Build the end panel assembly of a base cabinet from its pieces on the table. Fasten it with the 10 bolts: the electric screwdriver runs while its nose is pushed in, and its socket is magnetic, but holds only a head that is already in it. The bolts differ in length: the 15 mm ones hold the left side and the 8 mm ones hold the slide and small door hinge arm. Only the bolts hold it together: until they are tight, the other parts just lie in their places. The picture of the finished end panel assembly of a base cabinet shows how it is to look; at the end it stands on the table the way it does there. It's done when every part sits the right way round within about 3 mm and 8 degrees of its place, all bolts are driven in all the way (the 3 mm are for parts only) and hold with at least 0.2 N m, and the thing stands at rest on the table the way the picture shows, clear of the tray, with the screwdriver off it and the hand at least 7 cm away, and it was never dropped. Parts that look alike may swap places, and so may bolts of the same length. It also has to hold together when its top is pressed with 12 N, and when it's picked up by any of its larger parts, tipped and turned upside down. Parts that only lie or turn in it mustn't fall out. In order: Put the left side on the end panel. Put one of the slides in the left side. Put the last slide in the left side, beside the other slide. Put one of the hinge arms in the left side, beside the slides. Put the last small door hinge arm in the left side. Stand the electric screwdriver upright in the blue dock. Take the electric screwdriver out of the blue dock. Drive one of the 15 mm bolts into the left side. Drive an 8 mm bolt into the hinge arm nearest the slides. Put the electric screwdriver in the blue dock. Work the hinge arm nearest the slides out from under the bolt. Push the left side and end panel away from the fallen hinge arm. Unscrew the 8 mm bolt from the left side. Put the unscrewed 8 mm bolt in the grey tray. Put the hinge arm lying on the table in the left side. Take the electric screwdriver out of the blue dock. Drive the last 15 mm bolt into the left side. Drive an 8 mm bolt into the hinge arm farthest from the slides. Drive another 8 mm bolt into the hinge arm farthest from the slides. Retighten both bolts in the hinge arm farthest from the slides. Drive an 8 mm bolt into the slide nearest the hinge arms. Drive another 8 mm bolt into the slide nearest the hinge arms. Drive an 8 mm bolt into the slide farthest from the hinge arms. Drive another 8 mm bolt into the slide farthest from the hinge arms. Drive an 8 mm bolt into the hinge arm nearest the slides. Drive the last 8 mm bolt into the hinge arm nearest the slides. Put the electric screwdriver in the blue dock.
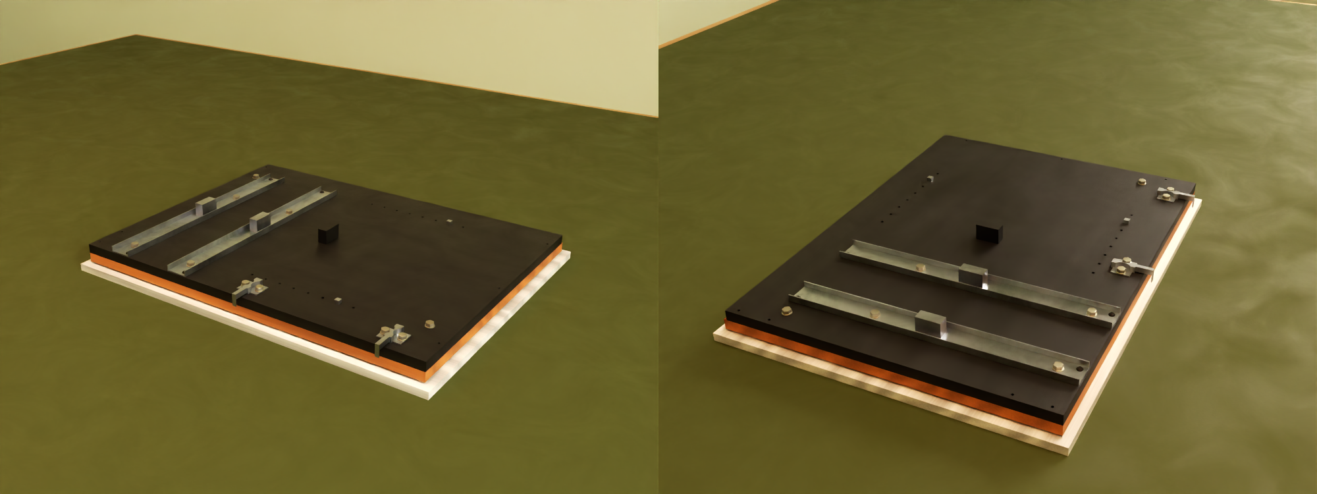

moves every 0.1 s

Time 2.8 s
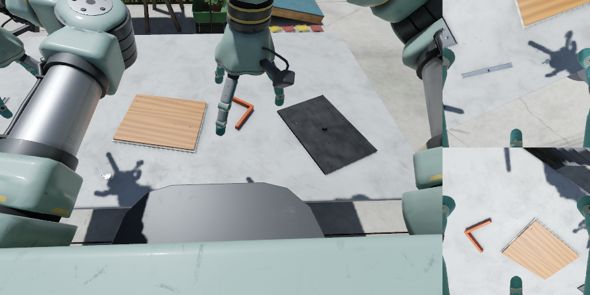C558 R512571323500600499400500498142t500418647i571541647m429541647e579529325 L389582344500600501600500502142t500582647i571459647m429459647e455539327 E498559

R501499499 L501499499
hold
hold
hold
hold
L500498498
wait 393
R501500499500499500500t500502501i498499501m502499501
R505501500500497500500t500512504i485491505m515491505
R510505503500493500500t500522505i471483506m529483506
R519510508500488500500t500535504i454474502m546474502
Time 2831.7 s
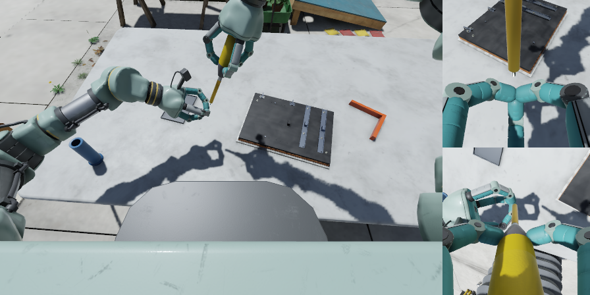C557 R501576357469595491585524454028t500477631i518510632m481510632e578521322 L489611354583555513542456421000t500507633i507496633m494496632e388587300 E500559

Rt499521486
Rt499521486
Rt499521486
Rt499521486
Rt499521486
Rt499521486
Rt499521486
Rt499521486
Rt499521486
Rt499521486
Rt499521486
Rt499521486
Rt499521486
Rt499521486
Rt499521486
Rt499521486
Rt499521486
Rt499521486
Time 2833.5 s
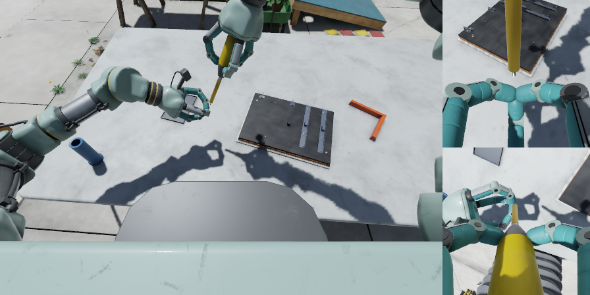C557 R501576357469595491585524454028t500477631i518510632m481510632e578521322 L489611354583555513542456421000t500507633i507496633m494496632e388587300 E500559

Rt499521486
Rt499521486
Rt499521486
Rt499521486m525482476
Rt499521486
Rt499521486
Rt499521486
Rt499521486
Rt499521486
Rt499521486
Rt499521486
Rt499521486
Rt499521486
Rt499521486
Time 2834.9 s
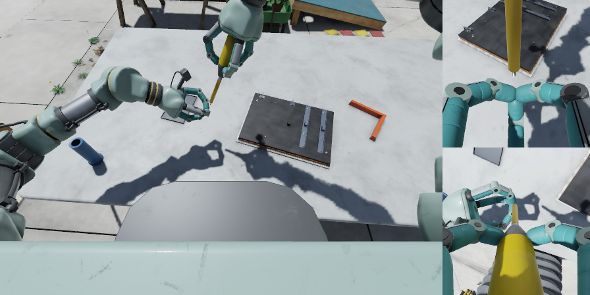C557 R501576357469595491585524454028t500477631i518510632m481510632e578521322 L489611354583555513542456421000t500507633i507496633m494496632e388587300 E500559

Rt499521486
Rt499521486
Rt499521486
Rt499521486
Rt499521486
Rt499521486
Rt499521486
Rt499521486
Rt499521486
Rt499521486
Rt499521486
Rt499521486
Rt499521486
Rt499521486
Rt499521486
Rt499521486
Rt499521486
Rt499521486
Rt499521486
Rt499521486
Rt499521486
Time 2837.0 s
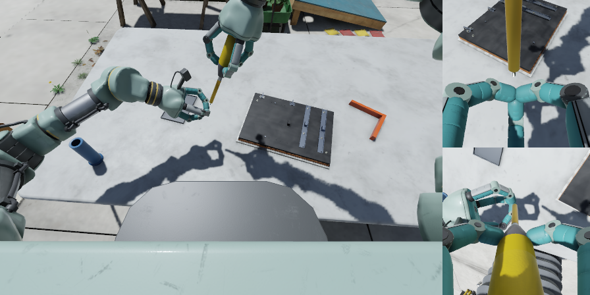C557 R501576357469595491585524454028t500477631i518510632m481510632e578521322 L489611354583555513542456421000t500507633i507496633m494496632e388587300 E500559

Rt499521486
Rt499521486
Rt499521486 L500498499t500492494i489506491m509506492
Rt499521486 L498498498t500485488i481511482m517510483
Rt499521486 L494497498t500484487i480511480m519512481
R502498499500501500500t499521486 L488494496t500482484i477513475m523514476
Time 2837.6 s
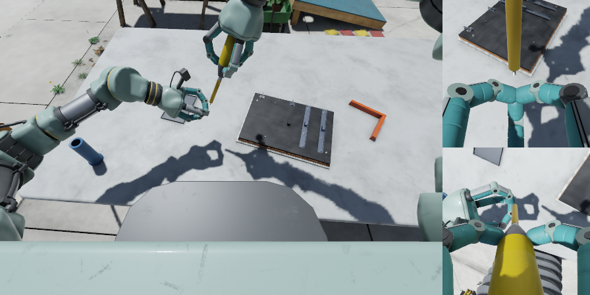C557 R501576357469595491585524454028t500477631i518510632m481510632e578521322 L488610353583555513542456421000t500505632i505497632m494496632e387586300 E500559

R505499500499503499500t499521486 L481491495500500501500t500482483i477513474m523514474
R511501503498509498500t499521486 L472488492499499502500t500488489i483510483m517511483
R519504507496517496500t499521486 L464487490498499505500t500498497i495503495m505504495
R530508513494527494500t499521486 L456487486496498509500t500509501i507496501m493497501
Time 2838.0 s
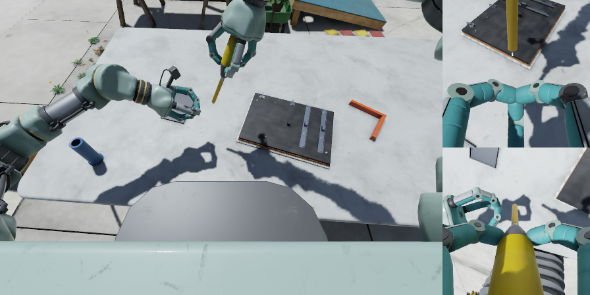C557 R503577358470595491582521447028t500477631i518510632m481510632e579521322 L481608352581557513543456421000t500505632i505497632m494496632e382583296 E500559

R540511517492537492500t499521486 L451488483494497514500t500506501i505497501m496498501
R551514523490545490500t499521486 L447489480492495519500t500511501i510493501m491494501
R559515526489552489500t499521486 L445488477490494522500t500504500i504497501m496497501
R563516529489556488500t499521486 L442488475490493525500t500509500i508495500m491495500
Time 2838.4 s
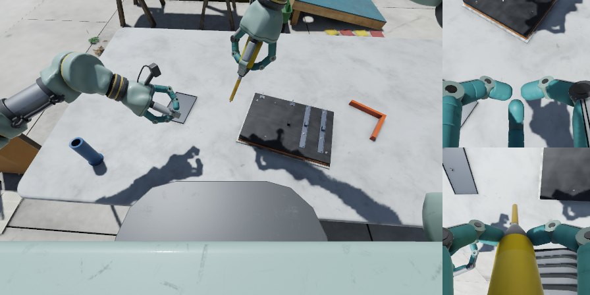C557 R517581365476597494554508416028t500477631i518510632m481510632e584522321 L465605347570570512553459426014t500516633i513492633m487492632e373573292 E500559

R565517529490557488500t499521486 L440487474489492526500t500503500i503498500m496498500
R564518529492558489500t499521486m526481476 L439488474490492527500t500509500i508495500m492496500
R565519529493558489500t499521486 L439489474490491527500t500503500i503498500m497498500
R565519530494559489500t499521486 L439490473491491528500t500508500i508496500m493496500
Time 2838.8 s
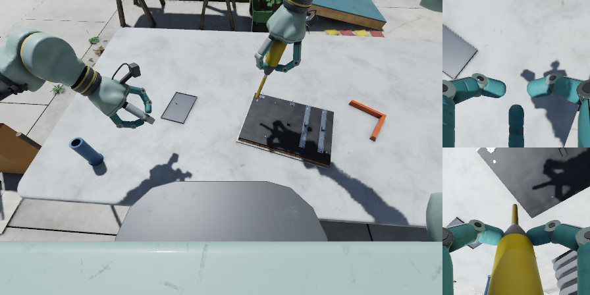C557 R536587374484599496497495400028t500477631i518510632m481510632e589524319 L446603340548587509569468435029t500523633i519489633m481489632e367561287 E500559

R565519530495559489500t499521486 L440491472491490528500t500503500i503498500m497498500
R563518529497557490500t499521486 L442491472492491527500t500507500i506497500m494497500
R559519526498554491500t499521486 L444492474493491526500t500504500
R550520521499546492500t499521486 L449492477494492523500
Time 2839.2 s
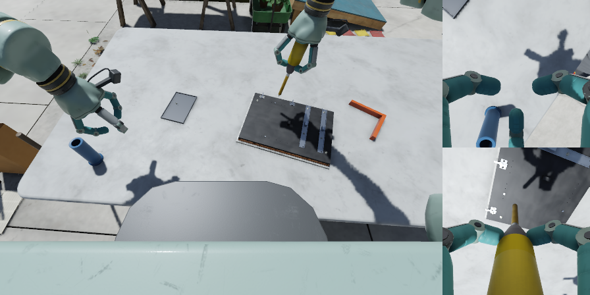C557 R556593383493600498441494420028t500477631i518510632m481510632e590527320 L427601332521598505582485445041t500529633i524486633m475486632e363553282 E500559

R541520517500538494500t499521486 L456493481495493520500
R528520511500526495500t499521486m525482476 L467495486496495515500
R518518506500517497500t499521486 L477496490497496511500
R509513502t499521486 L487497494
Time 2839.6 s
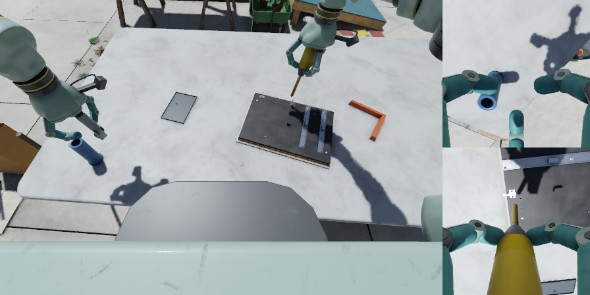C557 R566600388498600498417497444028t500477631i518510632m481510632e589532321 L415599327504600501587497451043t500530633i526485633m474485632e361549279 E500559

R505509500t499521486
R502504499t499521486
Rt499521486 L500498498500500501500
Rt499521486
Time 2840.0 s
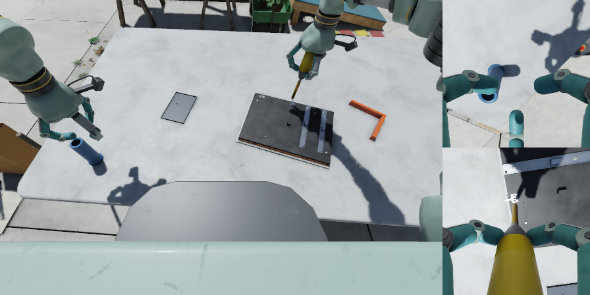C557 R568603388499600498415498447028t500477631i518510632m481510632e589534321 L413599326501600500587500452043t500530633i526485633m474485632e361548279 E500559

Rt499521486
Rt499521486 L501499499
Rt499521486
Rt499521486
Rt499521486
Rt499521486
Rt499521486
Rt499521486
Rt499521486
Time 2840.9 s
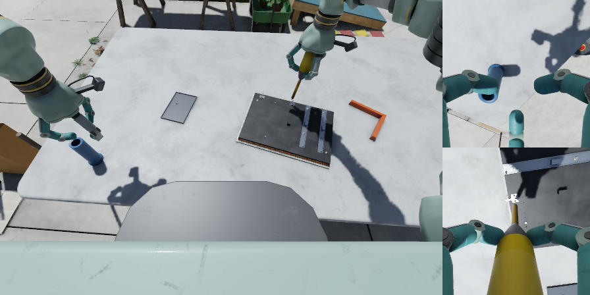C557 R568603388499600498415498447028t500477631i518510632m481510632e589534321 L413599326500600500587500451043t500530633i526485633m474485632e361548279 E500559

Rt499521486
Rt499521486
Rt499521486
Rt499521486
Rt499521486
Rt499521486
Rt499521486
Rt499521486
Rt499521486
Rt499521486
Rt499521486
Rt499521486
Rt499521486
Rt499521486
Rt499521486
Rt499521486
Rt499521486
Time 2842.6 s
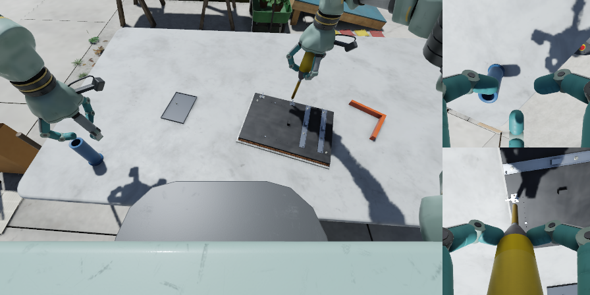C557 R568603388499600498415498447028t500477631i518510632m481510632e589534321 L413599326500600500587500451043t500530633i526485633m474485632e361548279 E500559

Rt499521486
Rt499521486
Rt499521486
Rt499521486
Rt499521486
Rt499521486
Rt499521486
Rt499521486
Rt499521486
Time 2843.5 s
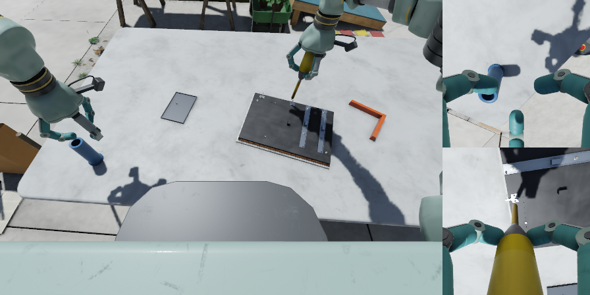C557 R568603388499600498415498447028t500477631i518510632m481510632e589534321 L413599326500600500587500451043t500530633i526485633m474485632e361548279 E500559

Rt499521486
Rt499521486
Rt499521486
Rt499521486
Rt499521486
Rt499521486
Rt499521486
Rt499521486
Rt499521486
Rt499521486
Rt499521486
Rt499521486
Rt499521486
Rt499521486
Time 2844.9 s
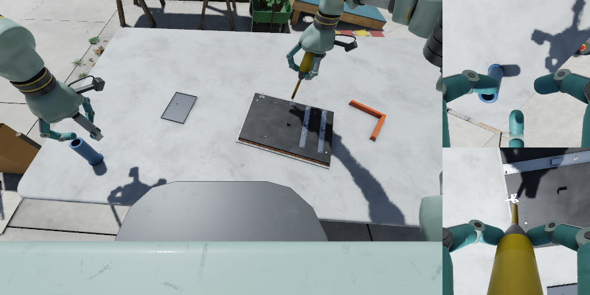C557 R568603388499600498415498447028t500477631i518510632m481510632e589534321 L413599326500600500587500451043t500530633i526485633m474485632e361548279 E500559

Rt499521486
Rt499521486
Rt499521486
Rt499521486
Rt499521486
Rt499521486
Rt499521486
Rt499521486
Rt499521486
Rt499521486
Rt499521486
Rt499521486
Rt499521486
Rt499521486
Rt499521486
Rt499521486
Rt499521486
Rt499521486
Rt499521486
Rt499521486
Rt499521486
Rt499521486
Rt499521486
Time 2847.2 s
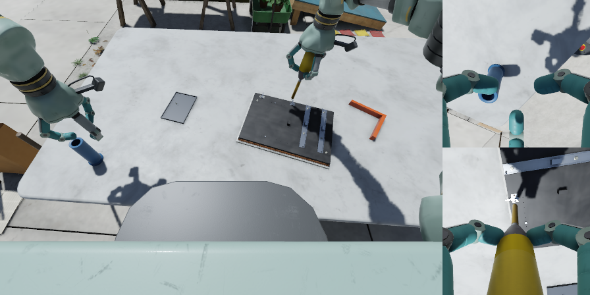C557 R568603388499600498415498447028t500477631i518510632m481510632e589534321 L413599326500600500587500451043t500530633i526485633m474485632e361548279 E500559

Rt499521486
Rt499521486
Rt499521486
Rt499521486
Rt499521486
Rt499521486
Rt499521486
Rt499521486
Rt499521486
Rt499521486
Rt499521486
Rt499521486
Rt499521486
Rt499521486
Rt499521486
hold
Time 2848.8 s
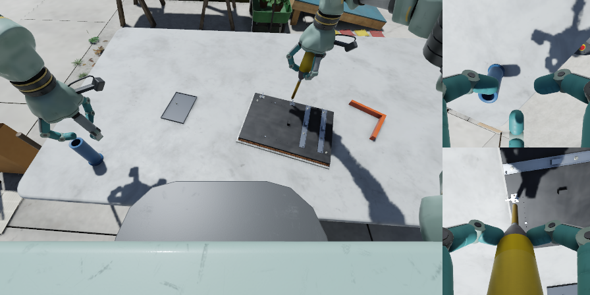C557 R568603388499600498415498447028t500477631i518510632m481510632e589534321 L413599326500600500587500451043t500530633i526485633m474485632e361548279 E500559

hold
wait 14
Rt499521485
Rt499521485
hold
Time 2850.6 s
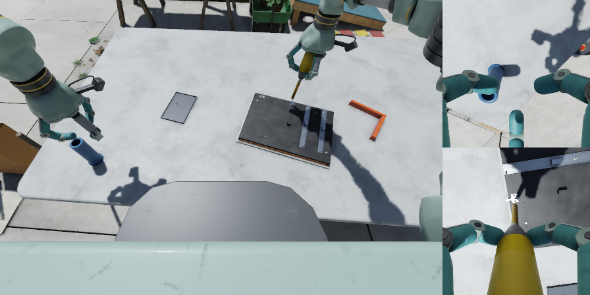C557 R568603388499600498415498447028t500477631i518510632m481510632e589534321 L413599326500600500587500451043t500530633i526485633m474485632e361548279 E500559

Rt499521486
Rt499521486
hold
Rt499521485
Rt499521485
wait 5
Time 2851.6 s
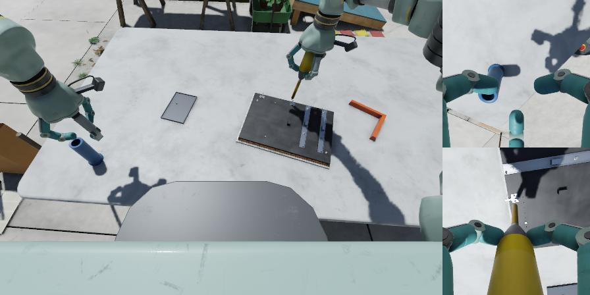C557 R568603388499600498415498447028t500477631i518510632m481510632e589534321 L413599326500600500587500451043t500530633i526485633m474485632e361548279 E500559

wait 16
Rm525482477
hold
hold
hold
hold
hold
hold
hold
hold
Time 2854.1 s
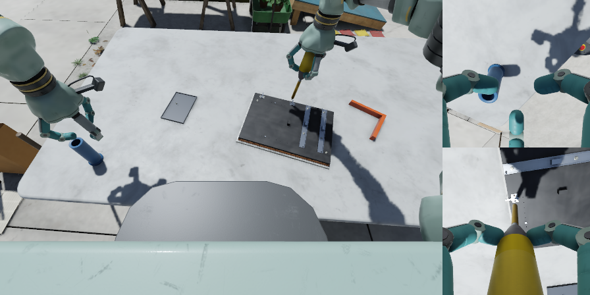C557 R568603388499600498415498447028t500477631i518510632m481510632e589534321 L413599326500600500587500451043t500530633i526485633m474485632e361548279 E500559

hold
hold
hold
hold
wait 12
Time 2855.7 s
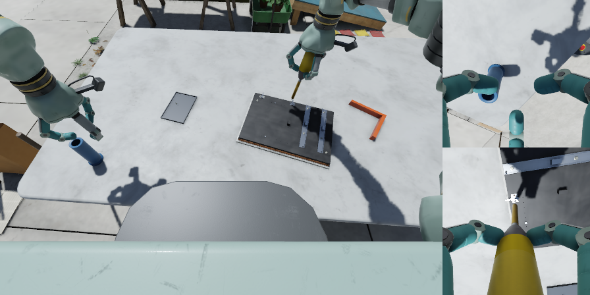C557 R568603388499600498415498447028t500477631i518510632m481510632e589534321 L413599326500600500587500451043t500530633i526485633m474485632e361548279 E500559

hold
hold
hold
hold
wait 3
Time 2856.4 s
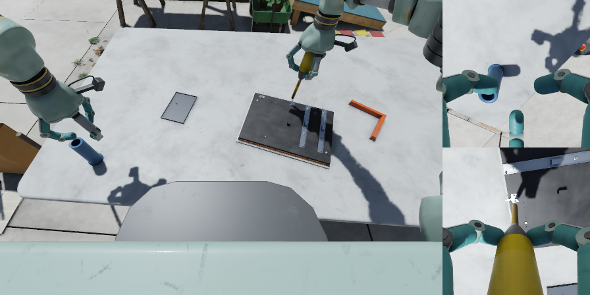C557 R568603388499600498415498447028t500477631i518510632m481510632e589534321 L413599326500600500587500451043t500530633i526485633m474485632e361548279 E500559

hold
hold
hold
hold
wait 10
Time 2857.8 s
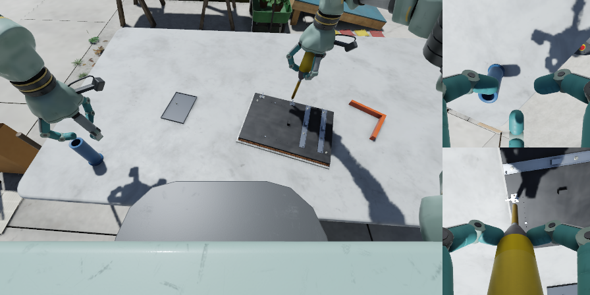C557 R568603388499600498415498447028t500477631i518510632m481510632e589534321 L413599326500600500587500451043t500530633i526485633m474485632e361548279 E500559

hold
hold
hold
hold
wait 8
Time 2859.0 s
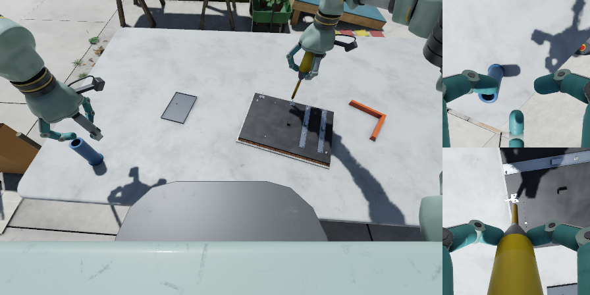C557 R568603388499600498415498447028t500477631i518510632m481510632e589534321 L413599326500600500587500451043t500530633i526485633m474485632e361548279 E500559

hold
hold
hold
hold
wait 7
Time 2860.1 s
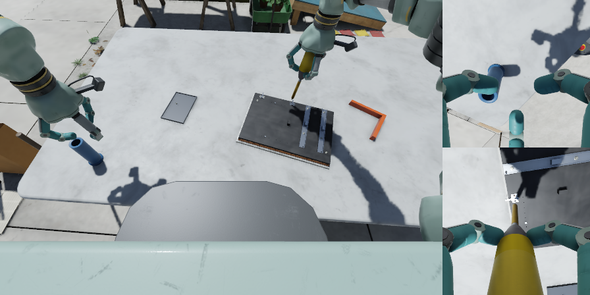C557 R568603388499600498415498447028t500477631i518510632m481510632e589534321 L413599326500600500587500451043t500530633i526485633m474485632e361548279 E500559

hold
hold
hold
hold
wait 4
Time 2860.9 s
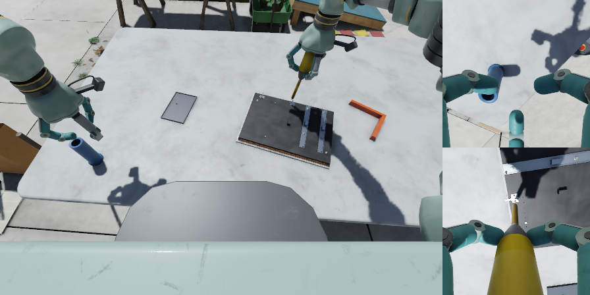C557 R568603388499600498415498447028t500477631i518510632m481510632e589534321 L413599326500600500587500451043t500530633i526485633m474485632e361548279 E500559

hold
hold
hold
hold
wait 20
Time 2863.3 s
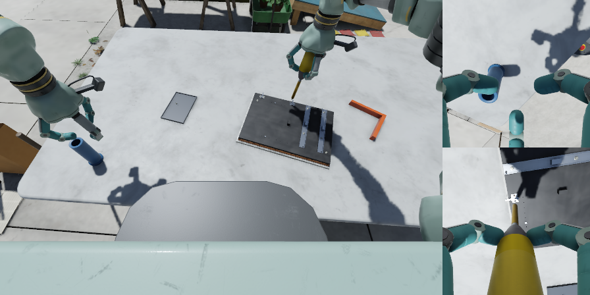C557 R568603388499600498415498447028t500477631i518510632m481510632e589534321 L413599326500600500587500451043t500530633i526485633m474485632e361548279 E500559

hold
hold
hold
hold
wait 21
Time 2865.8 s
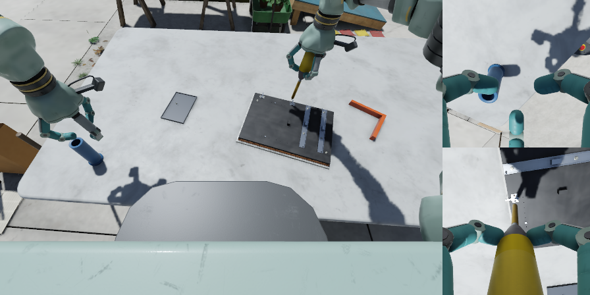C557 R568603388499600498415498447028t500477631i518510632m481510632e589534321 L413599326500600500587500451043t500530633i526485633m474485632e361548279 E500559

hold
hold
hold
hold
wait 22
